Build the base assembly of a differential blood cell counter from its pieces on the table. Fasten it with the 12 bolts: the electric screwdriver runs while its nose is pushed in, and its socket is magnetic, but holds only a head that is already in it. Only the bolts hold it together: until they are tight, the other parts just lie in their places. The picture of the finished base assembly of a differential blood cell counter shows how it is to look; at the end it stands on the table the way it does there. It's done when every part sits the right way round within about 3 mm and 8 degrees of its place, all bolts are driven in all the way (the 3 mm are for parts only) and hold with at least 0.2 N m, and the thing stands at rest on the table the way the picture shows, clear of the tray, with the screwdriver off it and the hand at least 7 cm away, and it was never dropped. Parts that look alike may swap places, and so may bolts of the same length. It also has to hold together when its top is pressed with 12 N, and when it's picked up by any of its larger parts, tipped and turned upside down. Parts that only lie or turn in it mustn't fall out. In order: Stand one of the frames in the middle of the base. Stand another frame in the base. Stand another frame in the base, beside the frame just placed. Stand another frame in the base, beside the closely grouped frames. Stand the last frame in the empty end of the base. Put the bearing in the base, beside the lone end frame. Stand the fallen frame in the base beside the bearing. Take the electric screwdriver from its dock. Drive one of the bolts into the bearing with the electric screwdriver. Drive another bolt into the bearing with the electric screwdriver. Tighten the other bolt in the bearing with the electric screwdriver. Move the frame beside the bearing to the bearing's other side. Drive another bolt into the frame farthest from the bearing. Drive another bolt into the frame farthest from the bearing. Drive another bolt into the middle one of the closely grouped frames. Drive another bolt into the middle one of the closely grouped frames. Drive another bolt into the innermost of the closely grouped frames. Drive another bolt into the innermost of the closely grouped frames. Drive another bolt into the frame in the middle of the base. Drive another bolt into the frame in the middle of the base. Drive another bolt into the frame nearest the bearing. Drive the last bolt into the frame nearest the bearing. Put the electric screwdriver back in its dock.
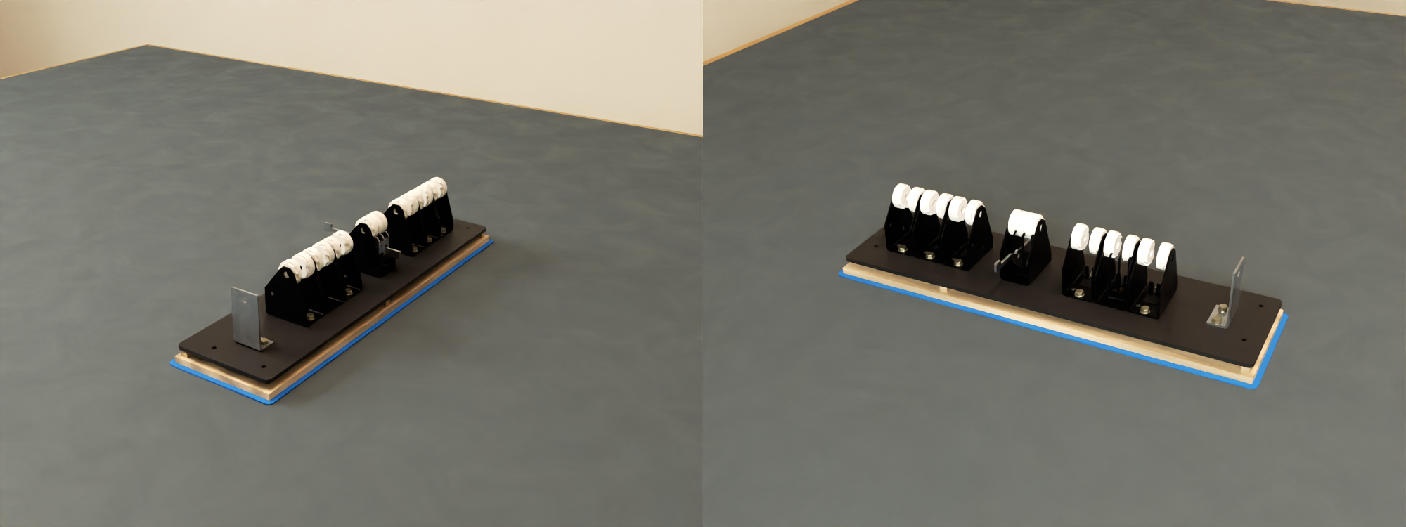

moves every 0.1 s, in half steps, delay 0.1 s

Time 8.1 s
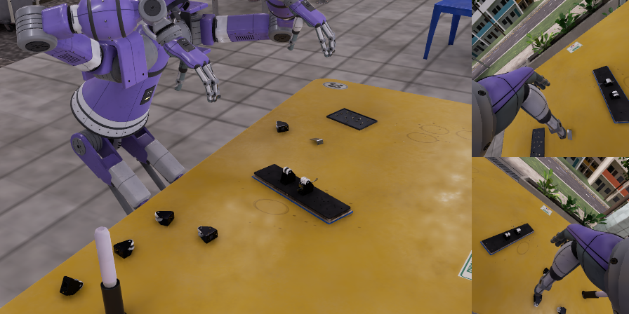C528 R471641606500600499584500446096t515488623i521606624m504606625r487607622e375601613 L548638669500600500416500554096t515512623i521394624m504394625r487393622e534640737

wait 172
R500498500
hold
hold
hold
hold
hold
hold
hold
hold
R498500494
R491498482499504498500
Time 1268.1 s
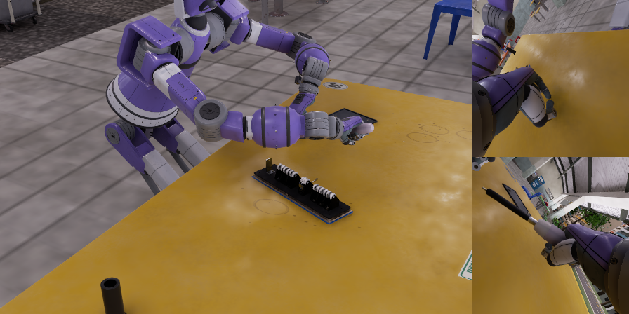C528 R584706651558581510544458579000t535564602i520540565m505539565r490538558e474676633 L545719695512598485568503573000t518464606i518442607m506456566r490459559e554676791

R435436445483472469500m500508495 L529482508524440535500m500499504r500501505
R433436444484472465500 L529482508524440535500m500500502r500501504
R433438444483474461500 L530484510526442534500m500500502e506482500
R435442445482474457500m501508494 L530484510524442535500m500500502
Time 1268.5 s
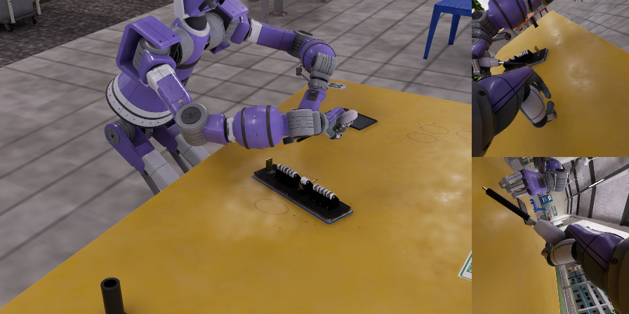C528 R572692640574566514518461591000t535564602i520540565m505539565r490538558e462676626 L550715698489599503531500595002t517465606i518441608m507455571r490460565e555673791

R435442443481474455500 L530488512524442535500
R435442443480476451500 L530490512526442534500m500500502
R434440442481478447500 L530492512526442534500
R435444443481480445500 L530496512526442534500m500501501
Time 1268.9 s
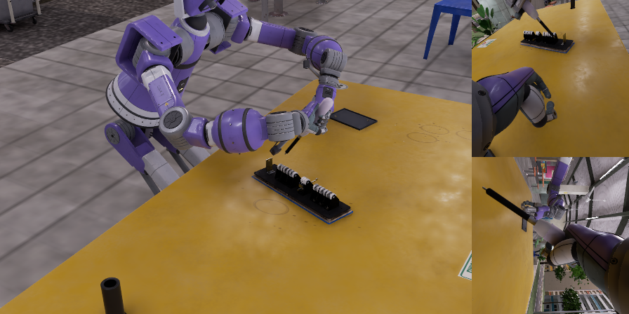C528 R559679629589541520491473596000t535564602i520540565m506539565r490538558e454676622 L556712701461592511492485599002t517465606i518441608m507456573r490460566e555671791

R435448443478482442500r499507495 L535498515529442536500
R442458450479484446500 L533498516528444534500m500501501e506486498
R458482460484488457500 L531498516528444534500
R475516476491494474500 L532498518529442536500
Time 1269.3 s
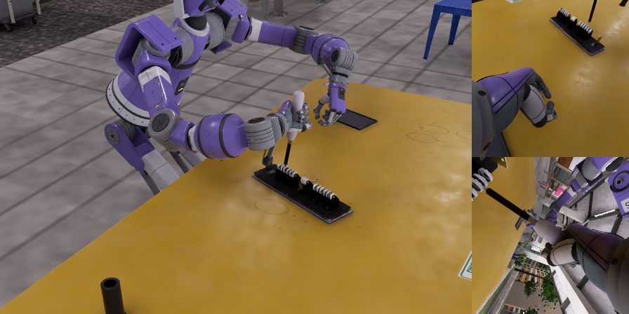C528 R545668618596505528472498596000t535564602i520540565m506539565r490537558e450676621 L562711704434575505458457580002t517465606i518441608m507457574r490460566e556669791

R489540491495496489500 L532500518530442533500
R497544497499498496500 L530500519531444531500
R500532500m499508495 L530500519535444530500
L532498518537446527500
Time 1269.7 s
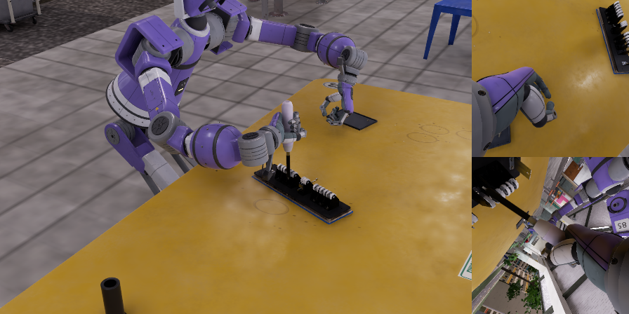C528 R544676617595499530470501595000t535564602i520540565m506539565r490537558e450680622 L568710707419558489444431546002t517465606i518441608m507457574r490460566e557667790

R500502500 L533498520540446526500e508480485
R500498500499500502500 L533498520542446524500
L533500520543448521500
L533500522545448521500
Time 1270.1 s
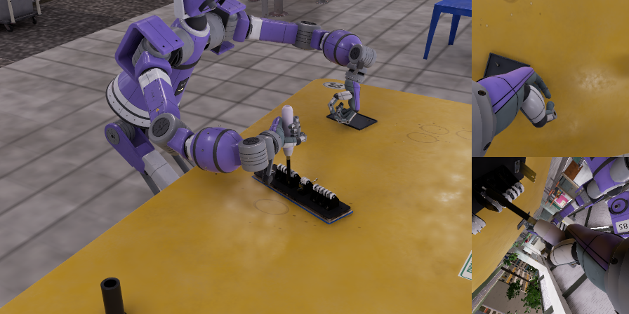C528 R544676617595500530470501595000t535564602i520540565m505539565r490538558e450680622 L574710710417549474448415507002t517465606i518441608m507457574r490460566e559664787

L533500522548448516500
L535498521552450506500
Rm500508494 L534498520554452500500
L532498518555454495500
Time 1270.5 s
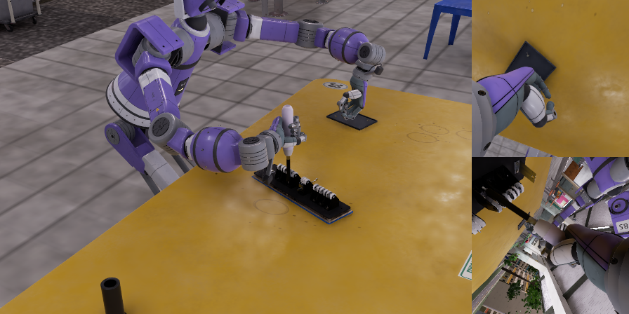C528 R544676617595500530470501595000t535564602i520540565m505539565r490538558e450680622 L582710715426555461463419454001t517465606i518441608m507457574r490460566e560660780

L531498516556456491500
Rm501508495 L534500518556456486500e504472447
L531504516554456479500e503468451
R500500500 L530508517550458470500
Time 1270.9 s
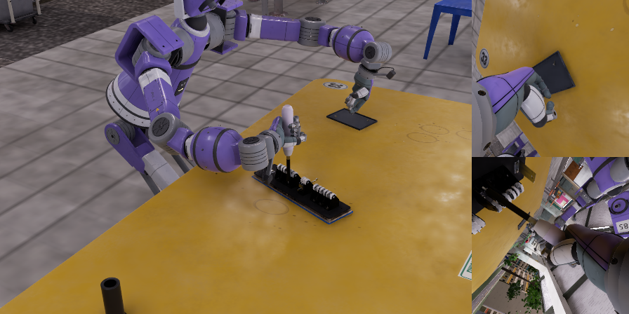C528 R544676617595500530470501595000t535564602i520540565m506539565r490537558e450679622 L589710718441573465476443422001t517465606i518441607m507457574r490460566e561655770

L530512517547460460500e500480469
L527514515544464457500e500478469
L526516511543466455500
L525518510542466455500e496496455
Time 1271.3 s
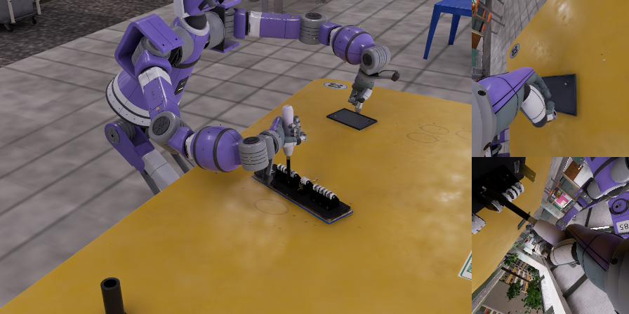C528 R544676617595500530470501595000t535564602i520540565m506539565r490537558e450679623 L596714722473594480490477403001t517465606i518441607m507457574r490460566e561651763

Rm499508494 L521518507533472462500
L514518506524482473500
L507514504514490484500
hold
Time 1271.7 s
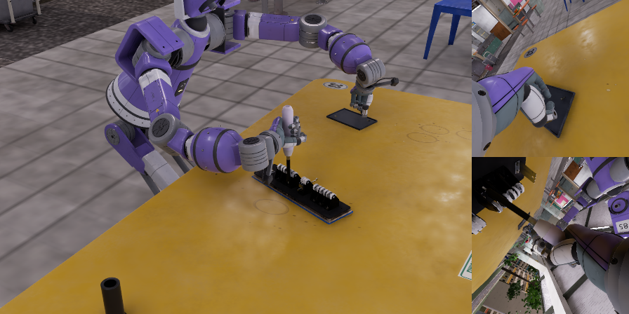C528 R544676617595500530470501595000t535564602i520540565m505539565r490537558e450680622 L601718724499600499505499400001t517465606i518441607m507457574r490460566e560652756

hold
hold
hold
hold
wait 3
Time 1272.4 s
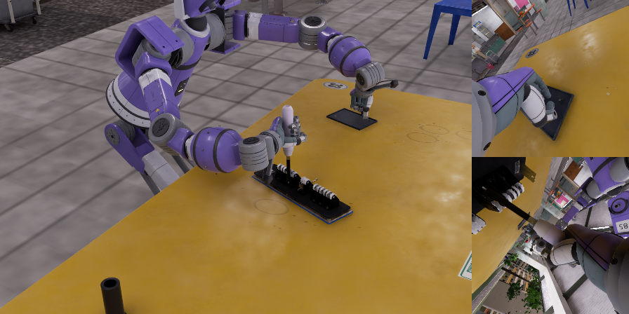C528 R544676617595500530470501595000t535564602i520540565m505539565r490537558e450680622 L601718724500600500505500400001t517465606i518441608m507457574r490460566e560653756

Rm501508495
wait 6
Rm499508494
Ri500506492
hold
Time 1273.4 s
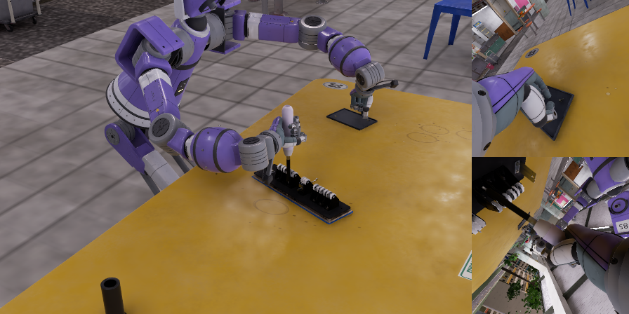C528 R544676617595500530470501595000t535564602i520540565m505539565r490537558e450680622 L601718724500600500505500400001t517465606i518441607m507457574r490460566e560653756

hold
hold
hold
Ri501506493
hold
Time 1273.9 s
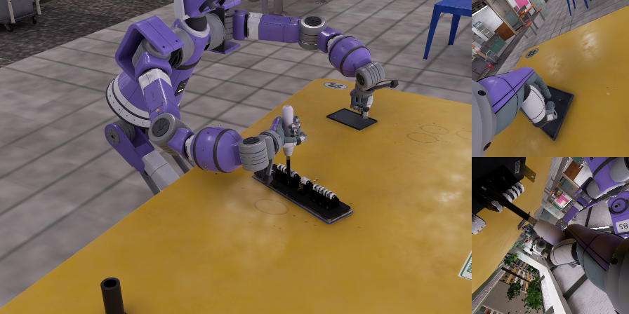C528 R544676617595500530470501595000t535564602i520540565m505539565r490537558e450680622 L601718724500600500505500400001t517465606i518441607m507457574r490460566e560653756

hold
Rm501508495
hold
hold
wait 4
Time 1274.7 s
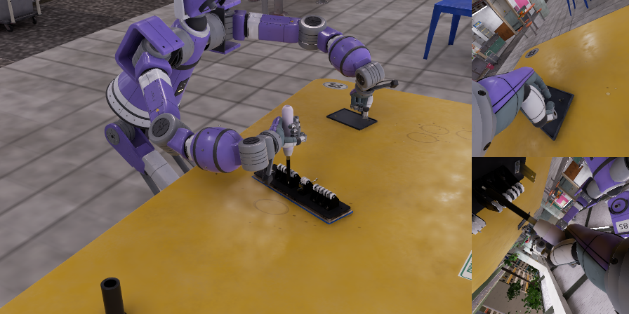C528 R544676617595500530470501595000t535564602i520540565m506539565r490537558e450680622 L601718724500600500505500400001t517465606i518441607m507457574r490460566e560653756

L504502501500498500500
Rm499508495 L515508502504494501500
L525514501509490502500
L525520499509490502500
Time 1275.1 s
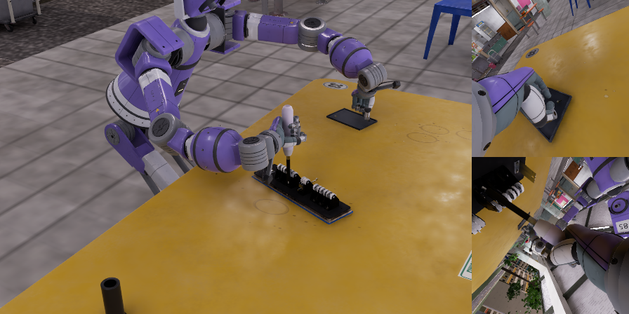C528 R544676617595500530470501595000t535564602i520540565m505539565r490537558e450680622 L604720724499600503509503400001t517465606i518441607m507457574r490460566e558655751

L518522499504492501500
L508520500
L502516499
Ri501507494
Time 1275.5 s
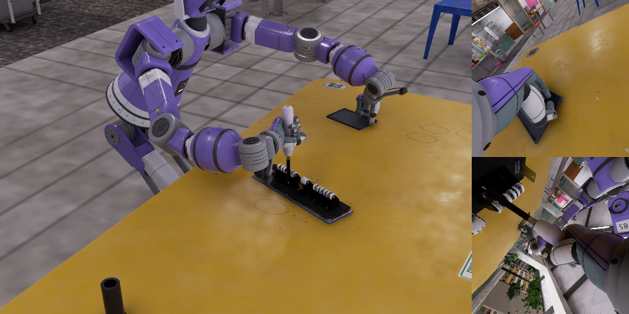C528 R544676617595500530470501595000t535564602i520540565m505539565r490537558e450680622 L606723724499600504513505401000t517464605i518441608m507457574r490460566e555659743

hold
hold
Lt501502502
Rm501508494 L501508502502500499500t501502503
Lt501503503
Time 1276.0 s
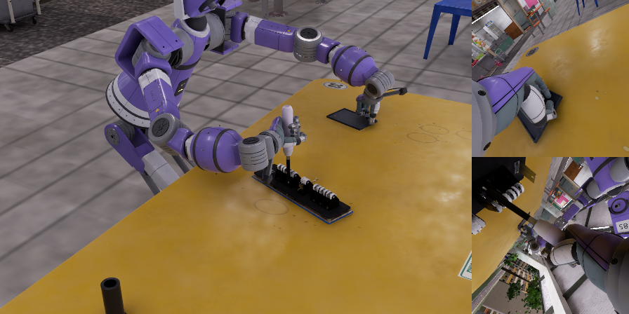C528 R544676617595500530470501595000t535564602i520540565m505539565r490537558e450680622 L606723724499600504513505401000t517464605i518441608m507457574r490460566e555659743

Lt501503503
Ri500506493
L499508504t501504503
Lt501503503i500501500
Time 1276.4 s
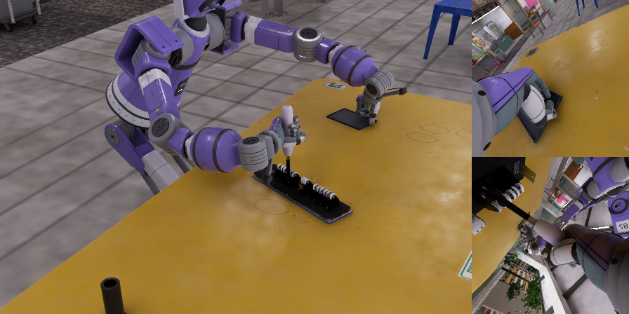C528 R544676617595500530470501595000t535564602i520540565m506539565r490537558e450680622 L606723724500600505513505401000t517464605i518441607m507457574r490460566e555659743

L499508504t501500501
Lt501497499i500503499m500500497r500500498
Rm499508495 Lt501496499i501504499r500500497
Li501504498m500500497r500500497
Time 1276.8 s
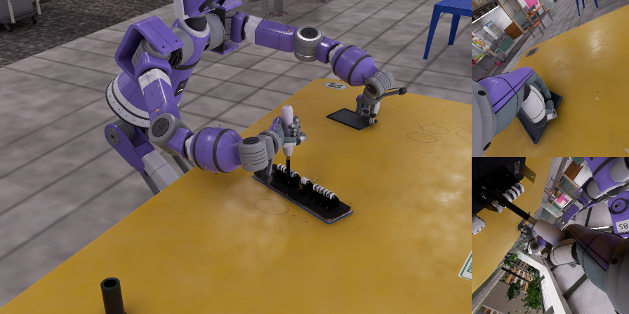C528 R544676617595500530470501595000t535564602i520540565m506539565r490537558e450680622 L606723724500600505513505401000t517462604i519443607m507457572r490460564e555659744

Lt501498500m500500497r500500497
Lt501498500m500500497r500500497
Li500501500m500500497
Rm500508494 Lm500500497r500499497
